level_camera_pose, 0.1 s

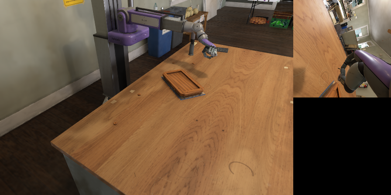R 408 549 1214, -19 84 -50, 79 -17 -59, 0, tips 18 43 102, 20 54 103, 7 33 70, -8 29 64, -17 31 57. Base. Camera 698, -1 58 82, 100 2 0
R602637554481584450579483441000t500500500i500500500m500500500r500500500l500500500 B500500500

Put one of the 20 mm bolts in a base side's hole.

R596639541473580447578487439000t500505497i501497498r500500499l500500501
